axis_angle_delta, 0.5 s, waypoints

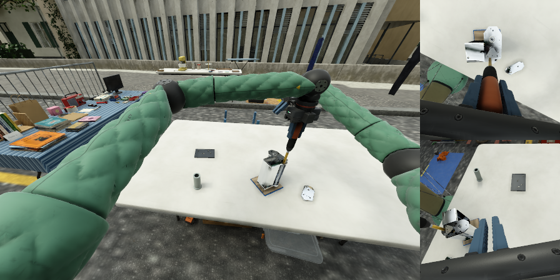R 916 -249 372, -30 64 -71, 91 42 0, 10. L 702 -274 357, -1 -1 -100, 29 -96 1, 30. Base. Camera 156 6 676, 82 12 -56, 14 -99 -1

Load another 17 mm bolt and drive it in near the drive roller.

right position: 0.0 0.0 0.0; rotation: -0.95 -0.16 -0.27 0.7; gripper: 1.0
left position: 0.1 0.1 0.2; rotation: -0.41 -0.90 0.17 0.3; gripper: 0.0
base: 0.0 0.0 0.0
